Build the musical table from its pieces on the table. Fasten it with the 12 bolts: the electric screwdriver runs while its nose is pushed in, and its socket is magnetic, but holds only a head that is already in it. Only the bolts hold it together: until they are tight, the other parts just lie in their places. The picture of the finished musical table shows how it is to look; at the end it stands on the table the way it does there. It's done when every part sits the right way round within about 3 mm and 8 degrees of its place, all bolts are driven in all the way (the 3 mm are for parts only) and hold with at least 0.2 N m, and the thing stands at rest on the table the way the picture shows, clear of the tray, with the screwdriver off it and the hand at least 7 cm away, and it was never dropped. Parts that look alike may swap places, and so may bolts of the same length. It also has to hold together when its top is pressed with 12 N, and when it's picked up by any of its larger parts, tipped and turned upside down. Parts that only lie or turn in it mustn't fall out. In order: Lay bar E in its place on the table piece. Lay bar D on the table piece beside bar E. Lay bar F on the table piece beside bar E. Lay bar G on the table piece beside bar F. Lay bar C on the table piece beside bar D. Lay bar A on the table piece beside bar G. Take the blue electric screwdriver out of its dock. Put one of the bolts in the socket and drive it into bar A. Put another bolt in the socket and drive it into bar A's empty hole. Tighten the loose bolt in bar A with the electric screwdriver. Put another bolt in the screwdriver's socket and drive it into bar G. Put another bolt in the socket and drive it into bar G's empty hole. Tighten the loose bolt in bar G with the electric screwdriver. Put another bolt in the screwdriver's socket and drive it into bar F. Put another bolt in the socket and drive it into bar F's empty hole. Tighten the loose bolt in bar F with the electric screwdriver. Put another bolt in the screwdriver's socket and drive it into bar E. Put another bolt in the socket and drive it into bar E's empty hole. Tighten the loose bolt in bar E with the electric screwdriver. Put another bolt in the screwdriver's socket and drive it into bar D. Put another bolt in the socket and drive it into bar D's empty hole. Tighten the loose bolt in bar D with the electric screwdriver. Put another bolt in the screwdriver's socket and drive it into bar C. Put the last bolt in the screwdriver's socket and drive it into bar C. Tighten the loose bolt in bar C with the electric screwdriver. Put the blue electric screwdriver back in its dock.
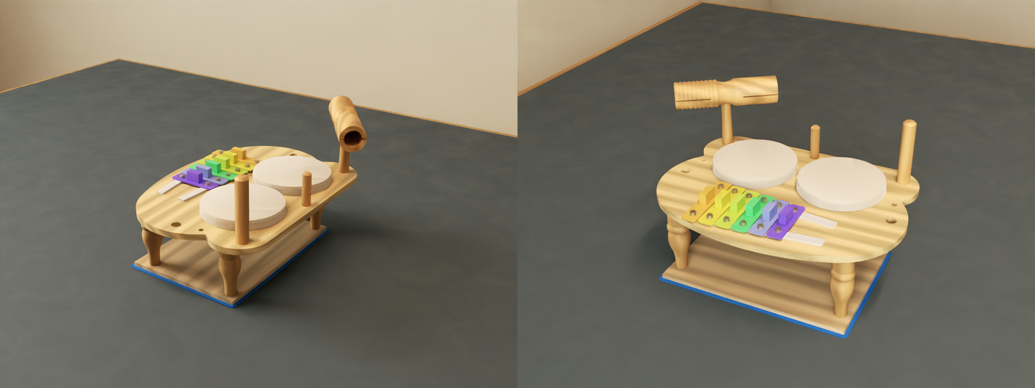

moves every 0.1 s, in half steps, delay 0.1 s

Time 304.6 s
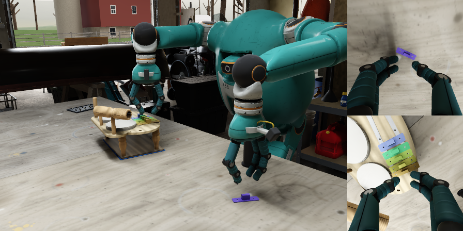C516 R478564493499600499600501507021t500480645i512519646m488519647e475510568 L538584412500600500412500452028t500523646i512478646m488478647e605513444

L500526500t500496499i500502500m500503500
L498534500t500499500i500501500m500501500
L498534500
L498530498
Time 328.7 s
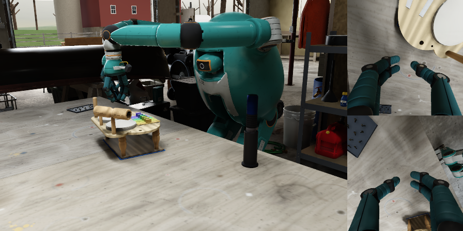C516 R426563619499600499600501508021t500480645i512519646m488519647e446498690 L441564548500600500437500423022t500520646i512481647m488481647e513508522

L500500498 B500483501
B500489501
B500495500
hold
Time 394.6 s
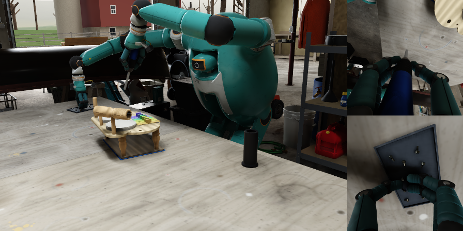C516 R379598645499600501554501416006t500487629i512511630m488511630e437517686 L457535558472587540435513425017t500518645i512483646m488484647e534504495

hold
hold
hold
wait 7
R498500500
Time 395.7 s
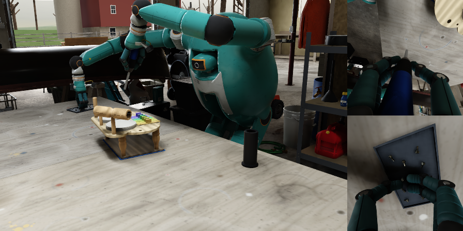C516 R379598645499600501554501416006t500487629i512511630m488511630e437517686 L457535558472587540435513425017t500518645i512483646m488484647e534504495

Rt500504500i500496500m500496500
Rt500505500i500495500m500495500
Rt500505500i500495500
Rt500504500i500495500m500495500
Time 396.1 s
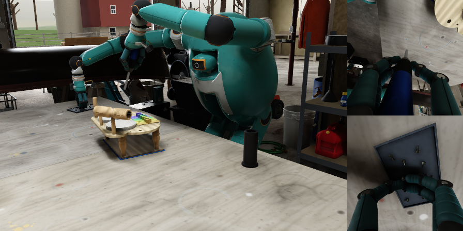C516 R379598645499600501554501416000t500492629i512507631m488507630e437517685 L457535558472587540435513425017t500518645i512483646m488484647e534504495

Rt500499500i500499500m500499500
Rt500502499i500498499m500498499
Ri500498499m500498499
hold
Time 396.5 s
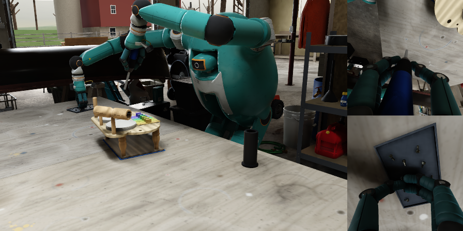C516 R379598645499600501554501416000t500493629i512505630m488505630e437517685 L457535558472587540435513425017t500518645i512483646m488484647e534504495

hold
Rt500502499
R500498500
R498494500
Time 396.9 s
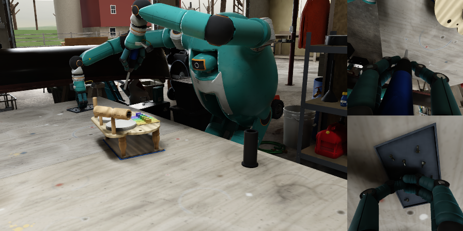C516 R379598645499600501554501416000t500494629i512504630m488504630e437517685 L457535558472587540435513425017t500518645i512483646m488484647e534504495

R498488500
R500478502
R502474502 Lt500476490
R502476500
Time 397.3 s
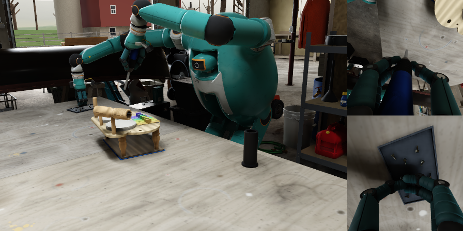C516 R379594646499600501554501416000t500494629i512504630m488504630e438514686 L457535558472587540435513425017t500518645i512483646m488484647e534504495

R500484498
R498492498 Lt500476489
R500498500
hold
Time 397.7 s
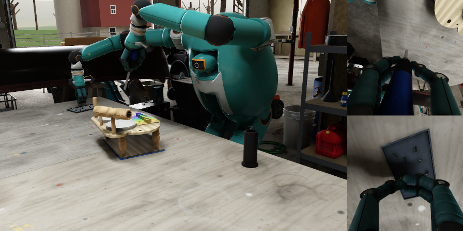C516 R379591645499600501554501416000t500494629i512504630m488504630e438514687 L457535558472587540435513425017t500518645i512483646m488484647e534504495

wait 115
Lt500475488
hold
hold
hold
hold
hold
hold
hold
hold
hold
hold
hold
hold
hold
hold
hold
hold
hold
hold
hold
hold
hold
hold
hold
hold
hold
hold
hold
hold
hold
hold
R502494498500498500500
R503484495498492498500
R512476487493476495500
R524474475488454492500
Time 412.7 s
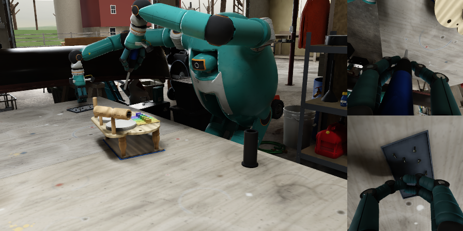C516 R380588644501600498561498421000t500494629i512504630m488504630e438512687 L457535558472587540435513425017t500518645i512483646m488484647e534504495

R536476464482436489500
R544480455475424489500
R548482452472420491500
R547484450469418496500
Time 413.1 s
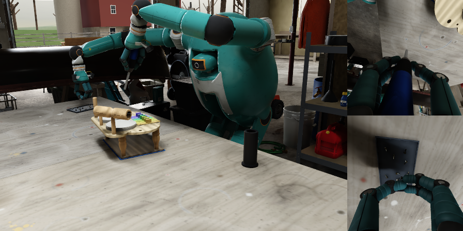C516 R389584634513598485592483466000t500494629i512504630m488504630e439512689 L457535558472587540435513425017t500518645i512483646m488484647e534504495

R548486452467418498500
R548488454464418501500
R548486454460420504500
R548484452458422506500
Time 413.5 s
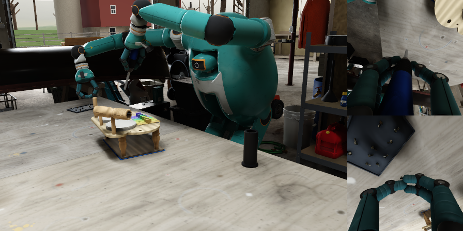C516 R398581625524593473596482523000t500494629i512504630m488504630e439514690 L457536558472587540435513425017t500518645i512483646m488484647e534504495

R545484450455424509500
R543484449451426512500
R545484448450430514500
R549486450449432518500
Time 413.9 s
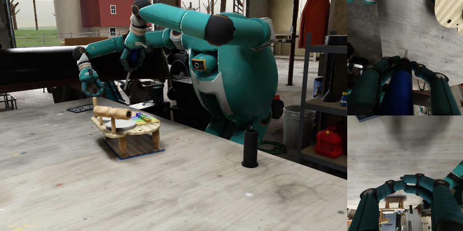C516 R409577613536584460568506573000t500494629i512504630m488504630e439518689 L457536558472587540435513425017t500518645i512483646m488484647e534504495

R551488451445434521500e502522500
R550486451441436522500 Lm500518493
R548484452440438524500
R544484453438442529500
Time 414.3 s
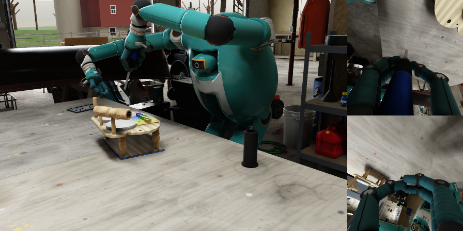C516 R420574602547571448522548585000t500494629i512504630m488504630e440525689 L457535558472587540435513425017t500518645i512483646m488484647e534504495

R544484453436446529500
R546488452435450531500
R546488452433452534500
R545486450432456536500
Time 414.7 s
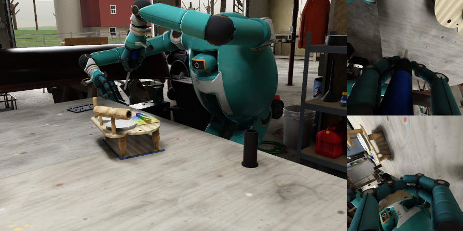C516 R430570591556555438477582552000t500494629i512504630m488504630e442535687 L457536558472587540435513425017t500518645i512483646m488484647e534504495

R547486450430460536500m500498499
R549490450430464536500
R548492452435470533500
R544494457449478529500
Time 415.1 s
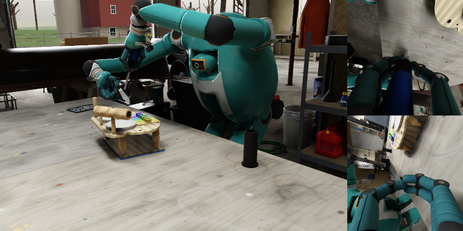C516 R441567580562538432445584496000t500494629i512504630m488504630e446549681 L457535558472587540435513425017t500518645i512483646m488484647e534504495

R535498462465486519500
R529506470483494507500
R522508477
R514506487
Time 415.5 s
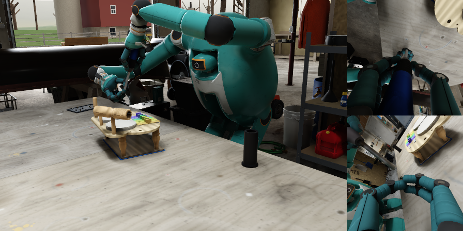C516 R448568571565530430437573473000t500494629i512504630m488504630e448555677 L457535558472587540435513425017t500518645i512483646m488484647e534504495

R507504493
hold
hold
R500500500500500502500
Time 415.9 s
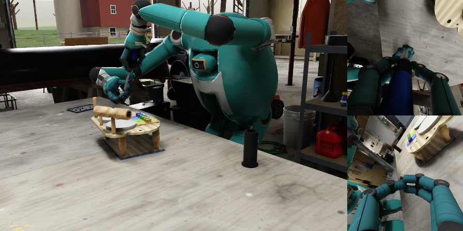C516 R449568570565530430437573473000t500494629i512504630m488504630e448556676 L457535558472587540435513425017t500518645i512483646m488484647e534504495

hold
R500500500500500500500
hold
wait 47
L500498500498504502500
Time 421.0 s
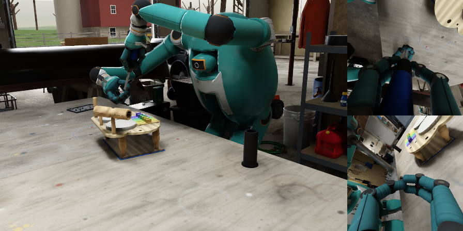C516 R449568570565530430437573474000t500494629i512504630m488504630e448555676 L457535558472587540434513426017t500518645i512483646m488484647e534504495

L502498500493514505500
L502498502488532513500
L501500504480556522500
L499502504473572528500
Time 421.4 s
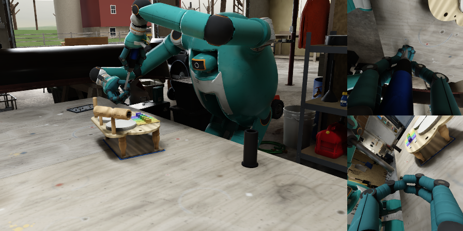C516 R449568570565530430437573474000t500494629i512504630m488504630e448555676 L457536559473588539418499443017t500518645i512483646m488484647e533504496

L500500502469580531500
L500500502471578530500
L501500504476566525500
L500500502483546518500
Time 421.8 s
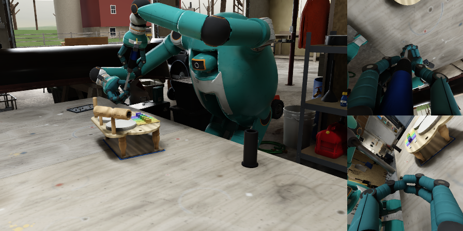C516 R449568570565530430437573474000t500494629i512504630m488504630e448555676 L457536559474590535404473498017t500518645i512483646m488484647e531504498

L500500500491524508500
L500500500498508502500
hold
L500498500500500500500
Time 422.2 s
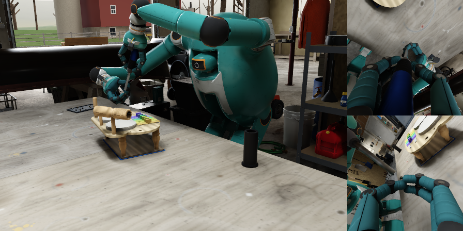C516 R449568570565530430437573474000t500494629i512504630m488504630e448555676 L457536559474590535405469510017t500518645i512483646m488484647e531505498

hold
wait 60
L500500500
L500502502
L500504502
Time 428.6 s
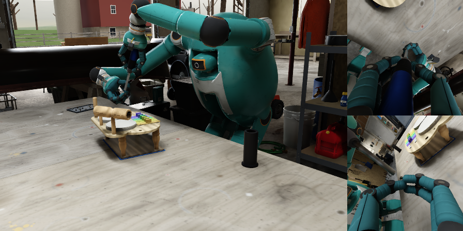C516 R449568570565530430437573474000t500494629i512504630m488504630e448555676 L457537560474590535405470510017t500518645i512483646m488484647e531505498

L500504500
L500506500
R500498500
L500502502
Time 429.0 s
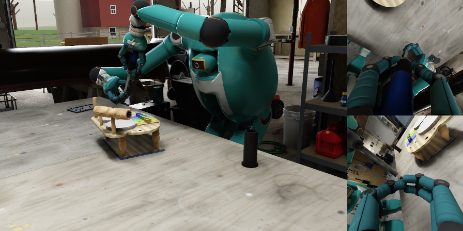C516 R449568570565530430437573474000t500494629i512504630m488504630e448555676 L457538560474590535405470510017t500518645i512483646m488484647e531505498

hold
hold
hold
hold
hold
hold
hold
hold
hold
hold
hold
L500498500
hold
hold
hold
hold
hold
hold
hold
hold
hold
hold
hold
hold
hold
hold
hold
hold
hold
hold
Li500527485
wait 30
L500500500503490495500
L498502500508476490500
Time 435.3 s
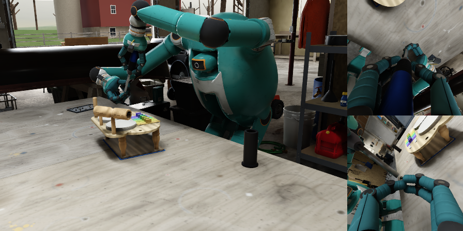C516 R449568570565530430437573474000t500494629i512504630m488504630e448555676 L457538560475590535405471507017t500518645i512483646m488484647e531505498

L496504503512468487500
L498506502512466487500
L498506500512466487500
L500504500512466487500
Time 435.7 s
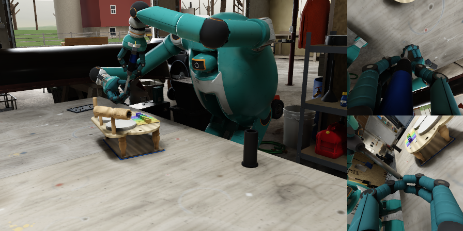C516 R449568570565530430437573474000t500494628i512504630m488504630e448555676 L457539560474590536404479484017t500518645i512483646m488484647e531506498

L500504500512468487500
Ri500498499 L502504498512468487500
R502500500 L502504498512466487500
R502498500 L502504498512468487500
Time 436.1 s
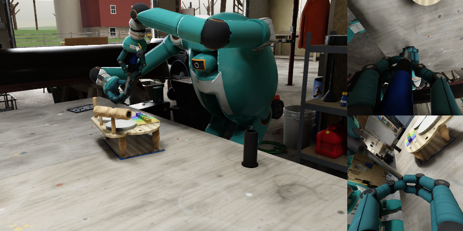C516 R449568570564530430437573474000t500494628i512505630m488504630e448555677 L457540560474589538410491458017t500518645i512483646m488484647e532507497

L504502497508480490500
L504502497503492495500
hold
L501500504
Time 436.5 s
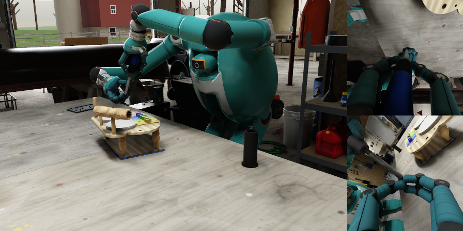C516 R449568570565530430437573474000t500495628i512505630m488504630e448555677 L457541560474588539415498447017t500518645i512483646m488484647e533507496

hold
L497498505
L495498503t500475487
L494498499
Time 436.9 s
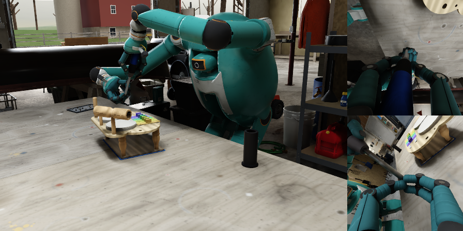C516 R449568570564530430437573474000t500495628i512505630m488504630e448555677 L457540560474589539415498447017t500517645i512483646m488484647e532507497

L497500496
L501500494500500502500t500475488i500528485
L503502495
L506504499
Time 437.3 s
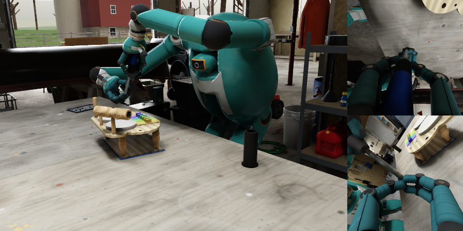C516 R449568570564530430437573474000t500494628i512504630m488504630e448555676 L457541559474588539415498447017t500517645i512483646m488483647e533507496

L504502501
L503500505
R498500500 L499498506
L497498505
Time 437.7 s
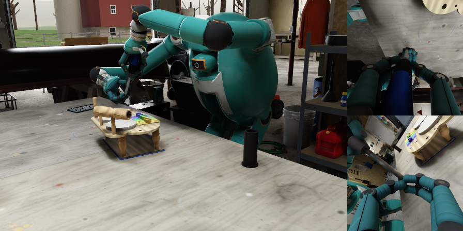C516 R450568570565530430437573473000t500494629i512504630m488504630e448555676 L457541560473588539415498447017t500517645i512483646m488484647e533507496

L495498503
L496498499
L498500498497512505500
L500500498492526510500
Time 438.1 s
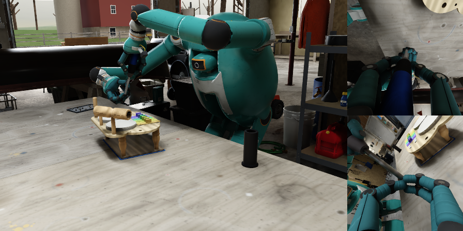C516 R449568570564530430437573474000t500494628i512504630m488504630e448555676 L457541560474588539415497448017t500517645i512483646m488483647e532507497

L502500500488532513500
L500500502488532513500
L500500502488532513500
L500500502488532513500
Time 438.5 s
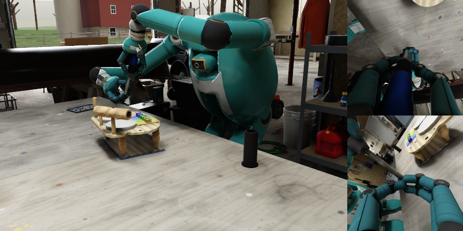C516 R449568570565530430437573474000t500494628i512504630m488504630e448555676 L457541560475589537406486470017t500517645i512483646m488484647e532507497

L500500502486534513500
L500500502486534513500
L500500502488532513500
L500500502488532513500
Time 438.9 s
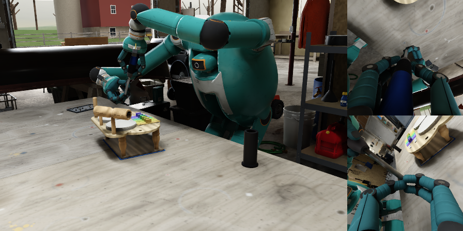C516 R449568570565530430437573474000t500494628i512504630m488504630e448555676 L457541560475590535404473500017t500517645i512483646m488484647e531507498

L500500502488534513500
L498500502488534513500
L500500502488532513500
L500500500488532513500
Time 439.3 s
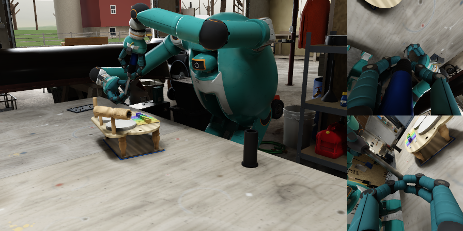C516 R449568570564530430437573474000t500495628i512504630m488504630e448555676 L457541560475591533410465526017t500517645i512483646m488484647e530507499

L500500500488534513500
L500500500488534513500
L500500502489532514500
L500500502489532514500
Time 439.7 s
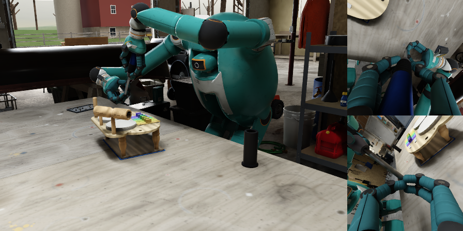C516 R449568570564530430437573474000t500495628i512504630m488504630e448555676 L457541560474591532422461548017t500517645i512483646m488483647e530507499

L500498500491522508500
hold
L500500500
hold
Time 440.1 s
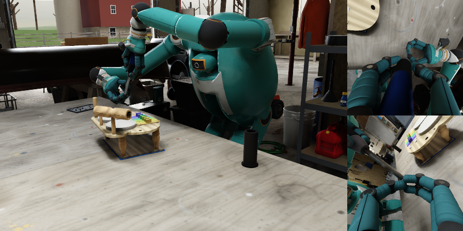C516 R449568570565530430437573474000t500495628i512504630m488504630e448555676 L457541560474591531431460560017t500517645i512483646m488483647e530507499

Le498518500
hold
hold
hold
